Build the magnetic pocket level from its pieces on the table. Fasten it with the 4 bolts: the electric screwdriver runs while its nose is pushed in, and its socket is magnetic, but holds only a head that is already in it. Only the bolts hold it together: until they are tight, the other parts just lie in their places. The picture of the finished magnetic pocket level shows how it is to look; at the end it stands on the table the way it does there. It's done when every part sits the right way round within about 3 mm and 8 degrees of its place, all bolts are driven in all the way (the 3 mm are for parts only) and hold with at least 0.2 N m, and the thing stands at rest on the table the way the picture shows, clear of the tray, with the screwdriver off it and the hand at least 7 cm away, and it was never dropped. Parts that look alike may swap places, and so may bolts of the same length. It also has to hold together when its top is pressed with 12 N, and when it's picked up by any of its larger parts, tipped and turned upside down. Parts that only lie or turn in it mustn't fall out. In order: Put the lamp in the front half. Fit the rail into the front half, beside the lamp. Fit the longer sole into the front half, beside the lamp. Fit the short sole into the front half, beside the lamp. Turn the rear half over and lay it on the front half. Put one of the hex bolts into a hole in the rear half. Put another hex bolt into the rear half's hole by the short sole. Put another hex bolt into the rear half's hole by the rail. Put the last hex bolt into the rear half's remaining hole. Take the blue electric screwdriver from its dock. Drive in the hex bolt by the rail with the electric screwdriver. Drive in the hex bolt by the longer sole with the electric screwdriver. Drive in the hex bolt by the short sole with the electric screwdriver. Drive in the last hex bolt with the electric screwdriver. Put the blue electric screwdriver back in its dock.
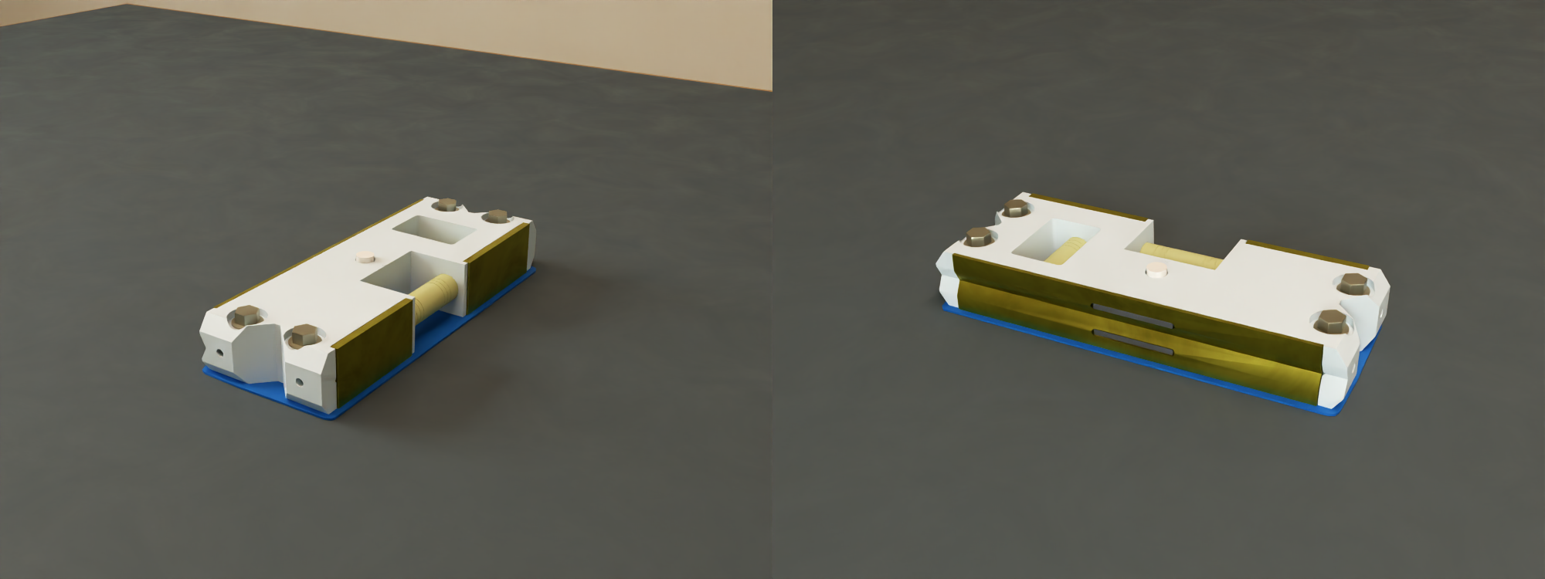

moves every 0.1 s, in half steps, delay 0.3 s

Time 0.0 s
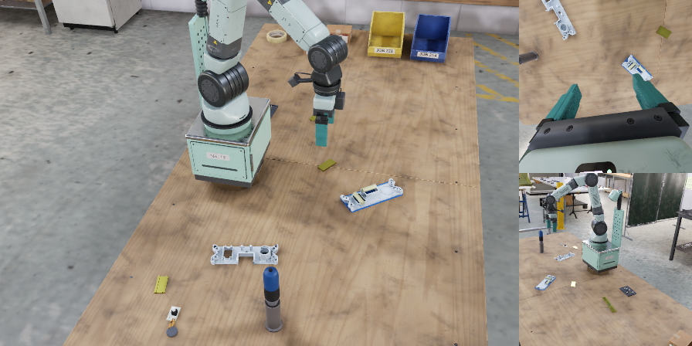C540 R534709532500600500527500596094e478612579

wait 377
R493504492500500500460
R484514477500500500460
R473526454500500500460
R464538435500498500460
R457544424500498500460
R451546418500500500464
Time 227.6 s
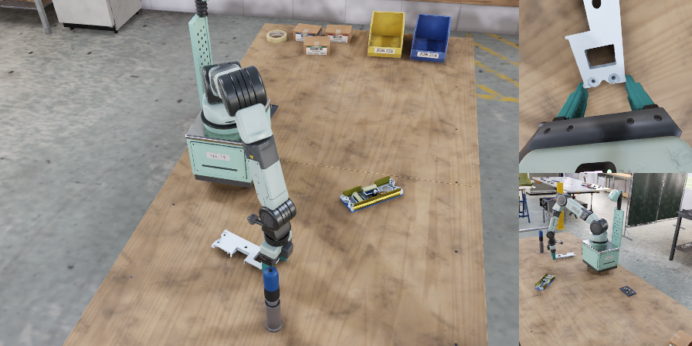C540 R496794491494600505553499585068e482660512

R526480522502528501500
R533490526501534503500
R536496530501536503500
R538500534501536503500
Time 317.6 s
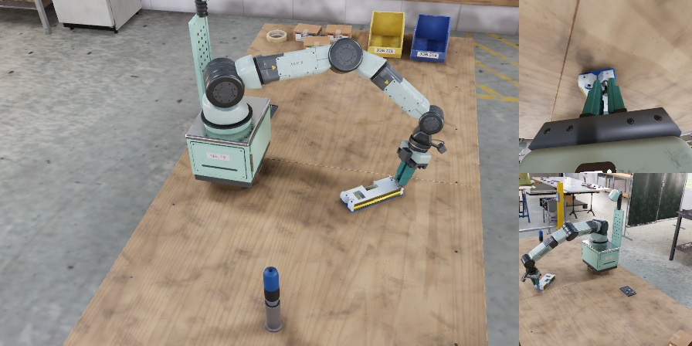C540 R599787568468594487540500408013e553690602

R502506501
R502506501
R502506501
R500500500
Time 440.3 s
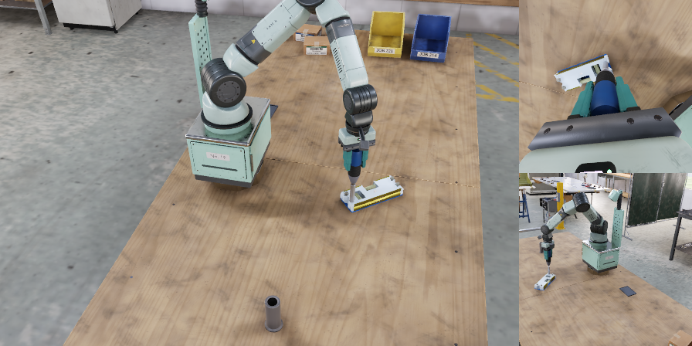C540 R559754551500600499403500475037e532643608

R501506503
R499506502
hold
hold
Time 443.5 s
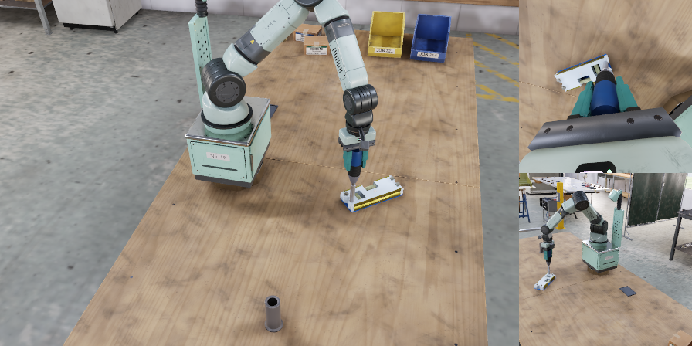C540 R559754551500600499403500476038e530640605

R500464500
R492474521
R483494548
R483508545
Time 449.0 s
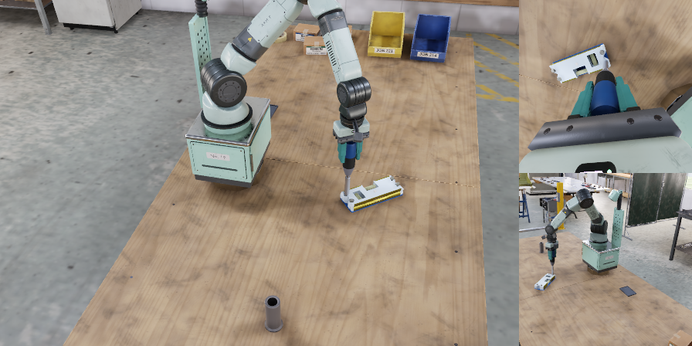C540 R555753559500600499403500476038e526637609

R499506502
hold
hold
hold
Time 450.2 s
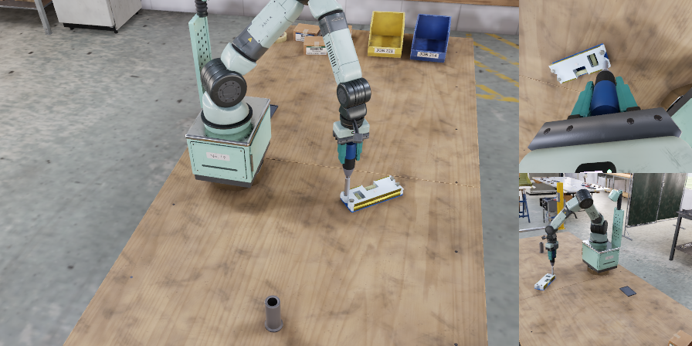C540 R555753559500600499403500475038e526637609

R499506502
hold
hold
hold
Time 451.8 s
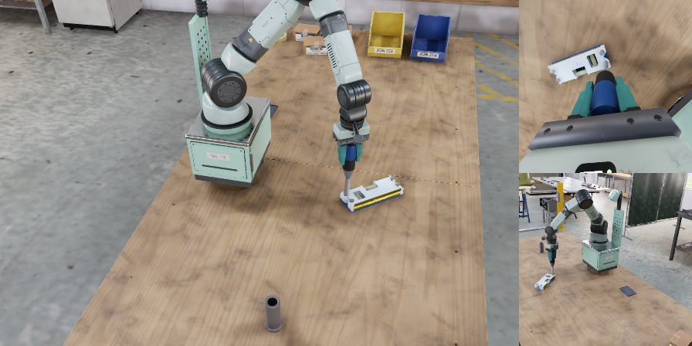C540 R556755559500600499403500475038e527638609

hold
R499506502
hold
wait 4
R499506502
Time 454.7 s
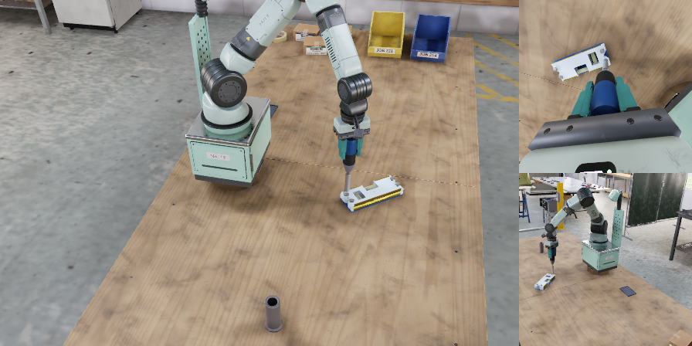C540 R556748559500600500403500475038e524635609

R578498536
R579500539
R582500538
R580502533
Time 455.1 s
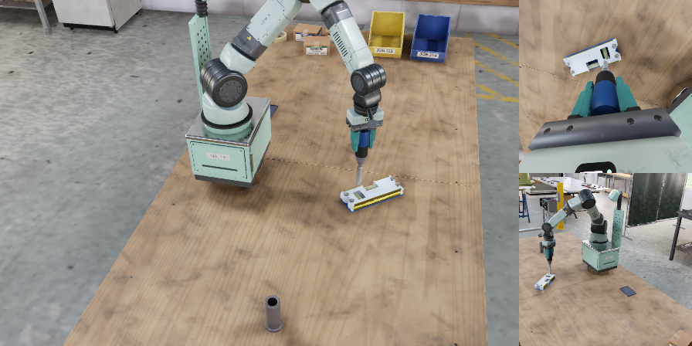C540 R567745564500600500403500475038e525637613

R581504531
R573504526
R559502523
R536504514
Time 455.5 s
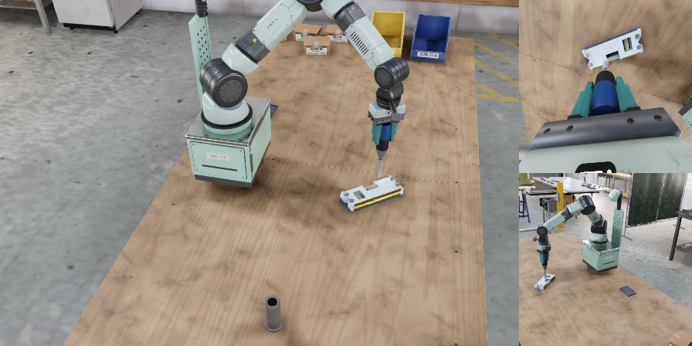C540 R585746572499600500403499475038e531645618

R511506504
hold
hold
hold
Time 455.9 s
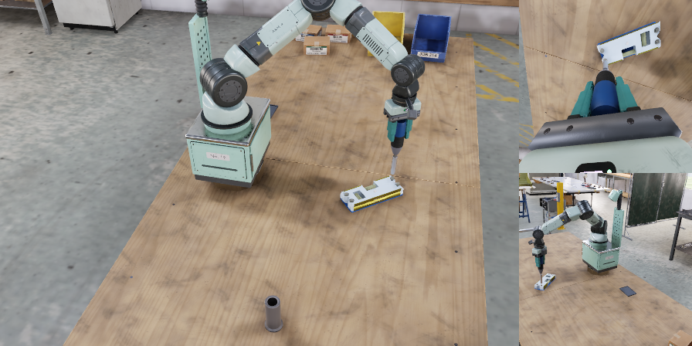C540 R595748576500600500403500476038e536652618

hold
hold
hold
R500498500
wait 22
R500500500
R501506498
R499512497
R499512497
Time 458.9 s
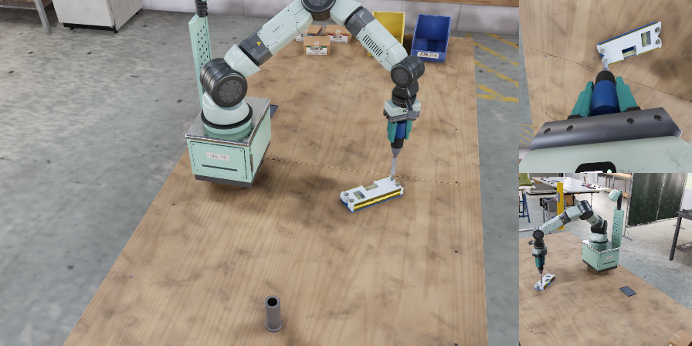C540 R595748576500600500403500475038e536652618

R499510497
R500508500
R500508500
R500510500
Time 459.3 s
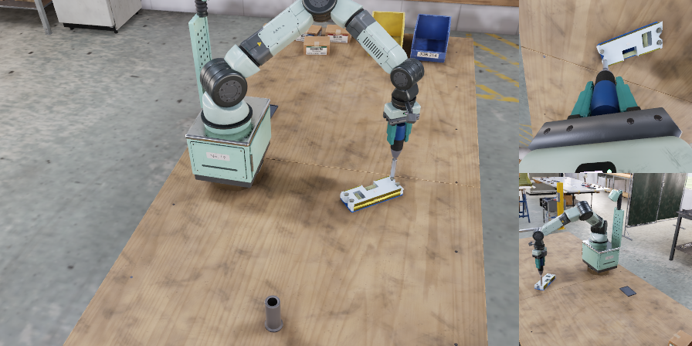C540 R595750575500600500403500475038e537653618

hold
hold
R499502502
R499504502
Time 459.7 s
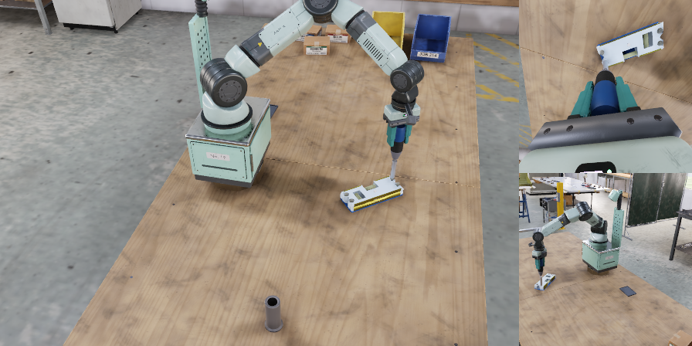C540 R595752575500600500403500475038e537654618

R500506500
R500506500
hold
R499506502
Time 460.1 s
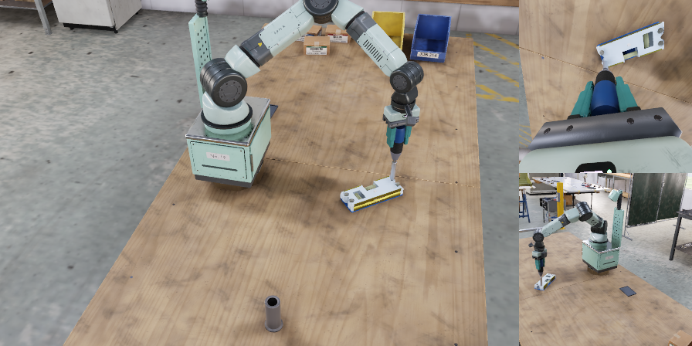C540 R595753575500600499403500475038e537655618

hold
R500506500
R500506500
hold
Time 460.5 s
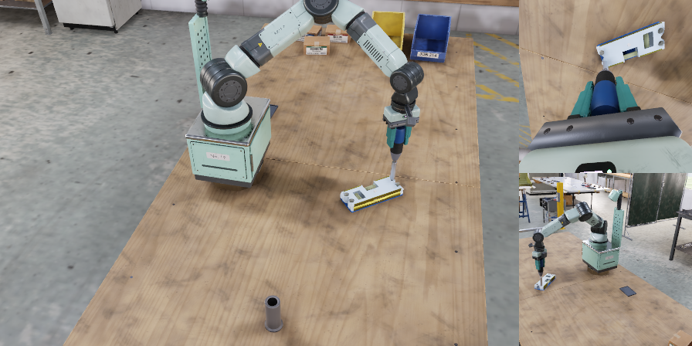C540 R595753575500600500403500475038e538655618

hold
R500506500
R500508500
hold
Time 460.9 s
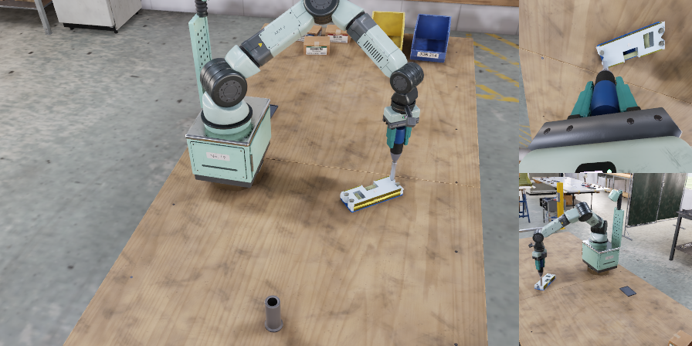C540 R595753575500600500403500475038e538655618

hold
hold
R499506502
hold
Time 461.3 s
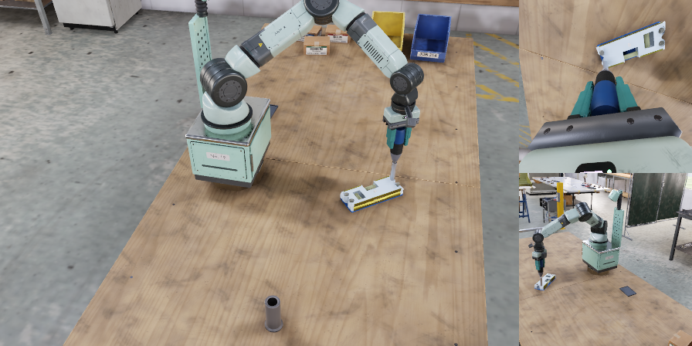C540 R595754575500600500403500475038e538655618

R499506502
R500506500
R500508500
hold
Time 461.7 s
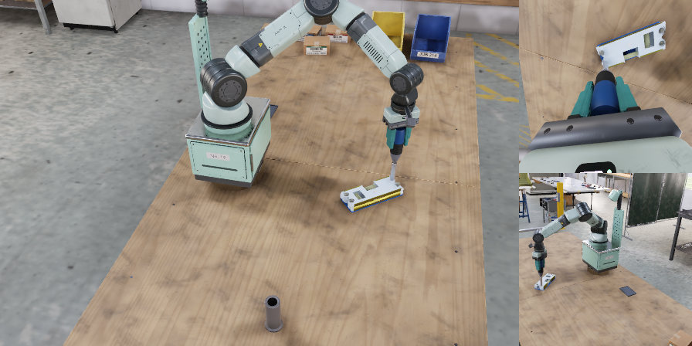C540 R595754575500600499403500475038e538655618

hold
hold
hold
R499506502
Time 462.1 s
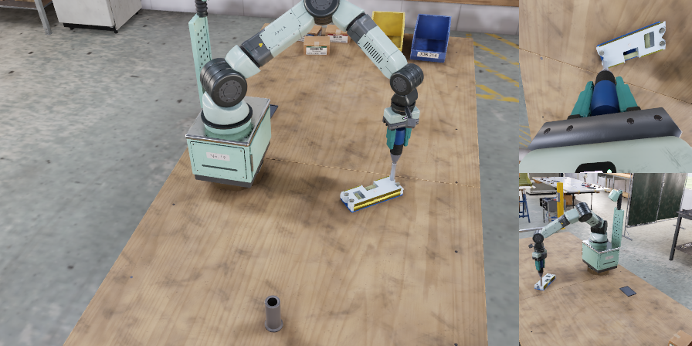C540 R595754575500600500403500475038e538655618

R499508502
hold
hold
R500506500
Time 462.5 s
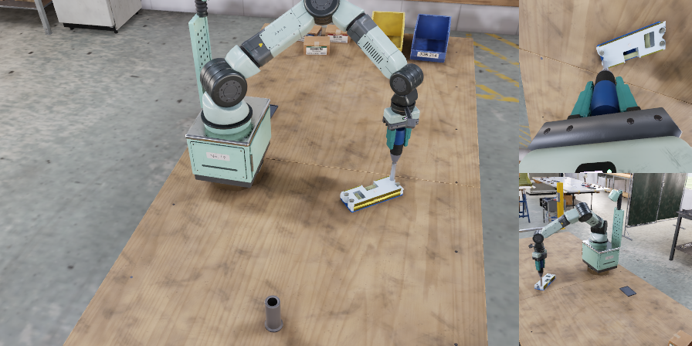C540 R595754575500600500403500476038e538655618

hold
hold
R499508502
hold
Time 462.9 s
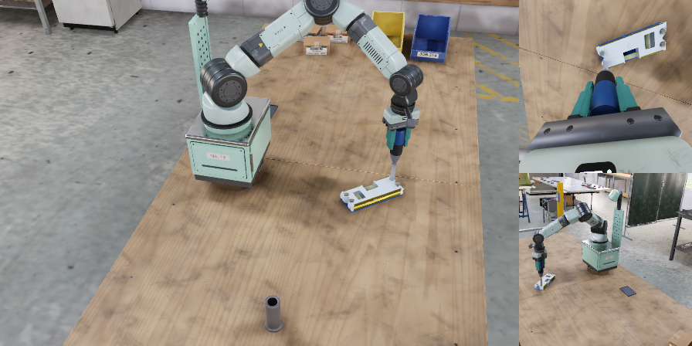C540 R595755575500600500403500475038e538655618

hold
hold
hold
hold
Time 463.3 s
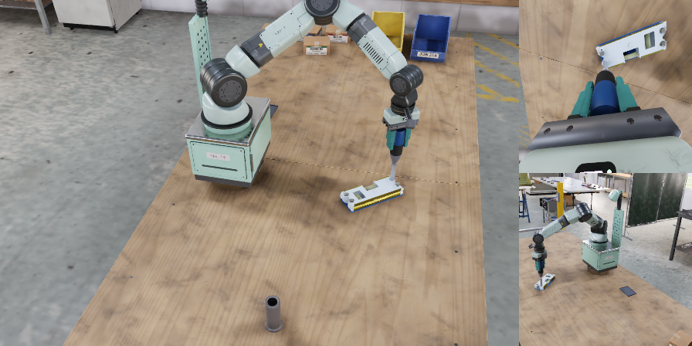C540 R595755575500600500403500476038e538656618

hold
R499508502
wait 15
Re505514507
hold
R499504502
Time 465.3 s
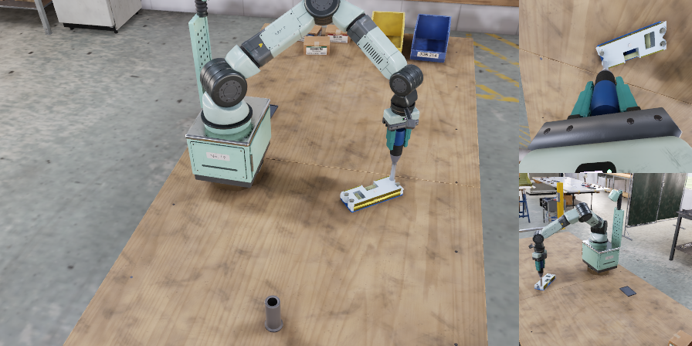C540 R595755575500600499403500476038e538656618

R499498502
R497492501
R497486501
R497478501
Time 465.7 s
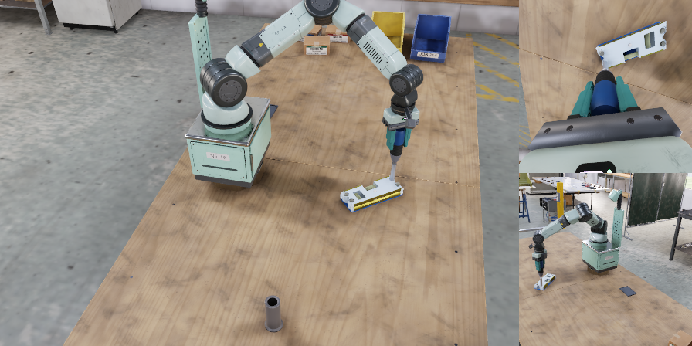C540 R595754575500600499403500475038e538656619

R500466500
R504464498
R509470489
R516486465
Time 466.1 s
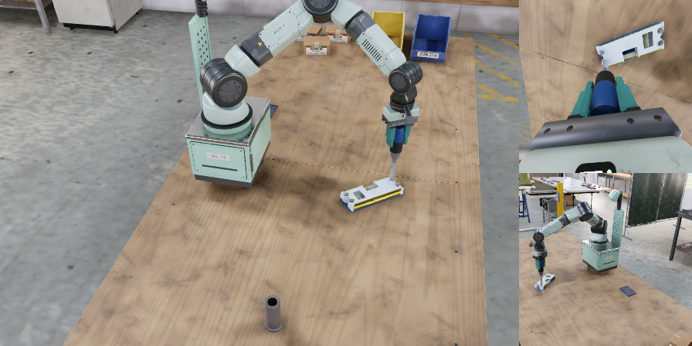C540 R594751575500600500403500476038e537654619

R519502451
R512510468
R506510490
R502504501
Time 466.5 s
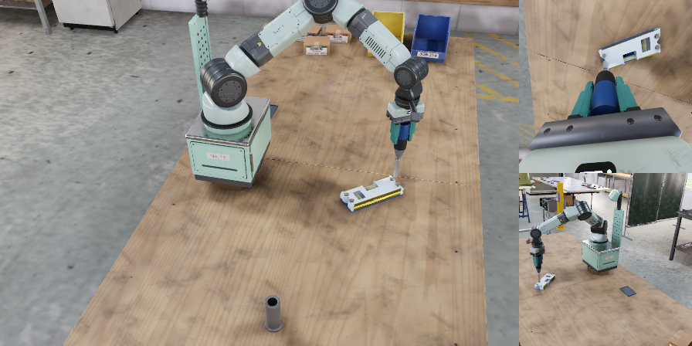C540 R597747569500600500403500475038e539655614

hold
hold
hold
hold
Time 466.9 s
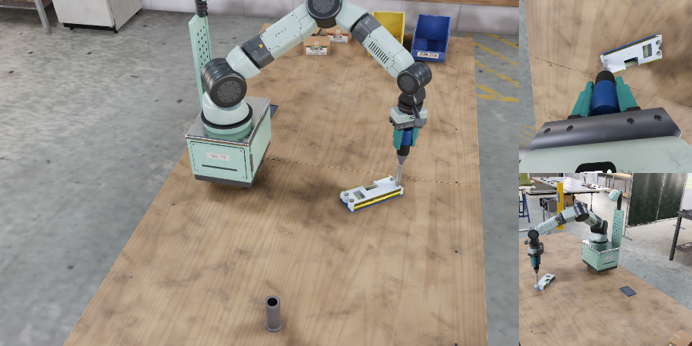C540 R598749568500600500403500475038e540656614

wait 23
R499500497
R500506496502500501500
R499510497
R500510500
R500508500
R500508500
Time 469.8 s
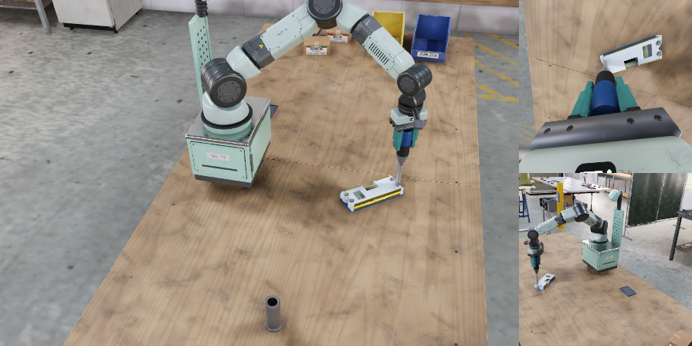C540 R598750567499600500403500475038e540656613

R500510500
hold
hold
hold
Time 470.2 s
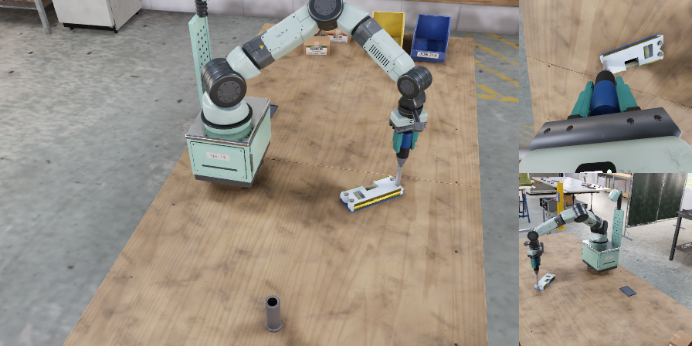C540 R598752567499600501403500475038e541657613

R497506501
R499508502
hold
hold
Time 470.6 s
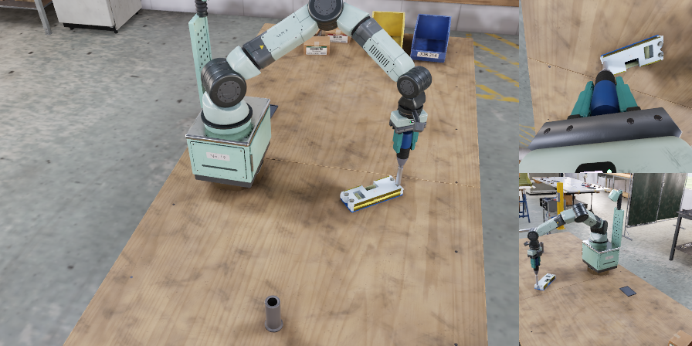C540 R598752567499600500403499475038e541657613

R498508503
hold
hold
hold
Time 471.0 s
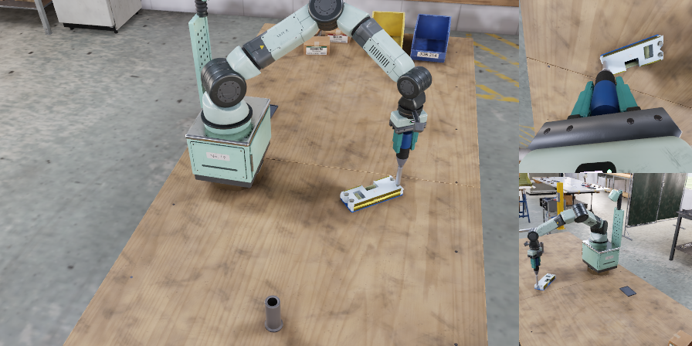C540 R598752567499600501403500475038e541658613

R499508506
R500508500
hold
hold
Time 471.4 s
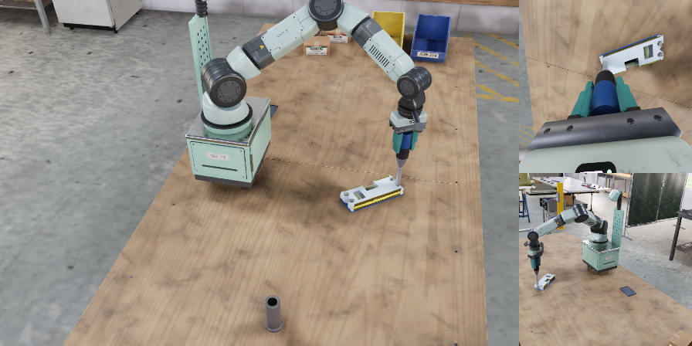C540 R598752567499600501403499475038e541658613

hold
hold
hold
hold
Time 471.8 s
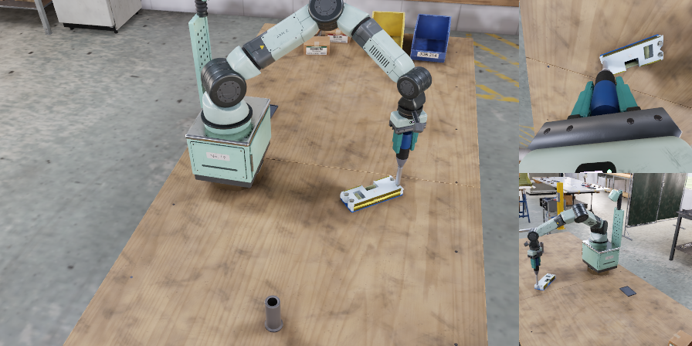C540 R598752567499600501403499475038e541658613

hold
R500508500
hold
hold
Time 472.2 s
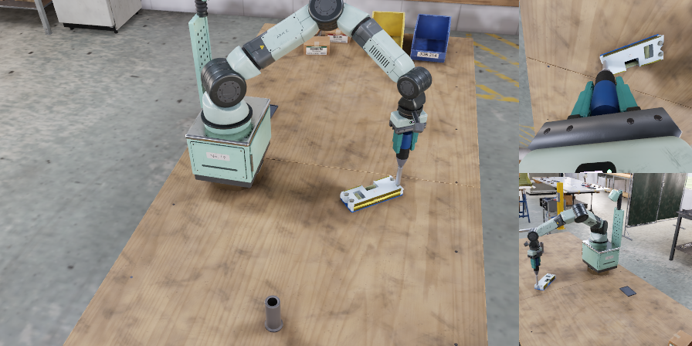C540 R598752568500600501403500475038e541657612

R499508502
hold
hold
hold
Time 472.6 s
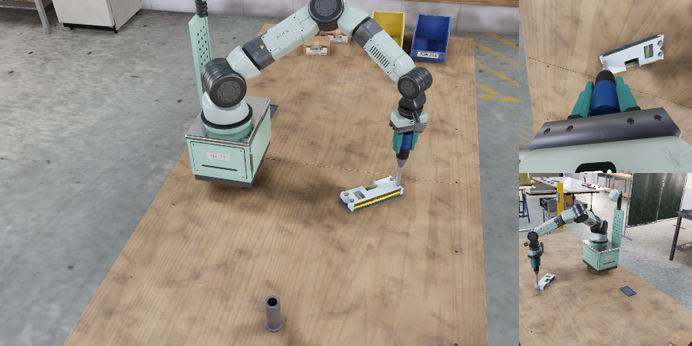C540 R598752568499600501403500475038e541658613

hold
hold
hold
hold
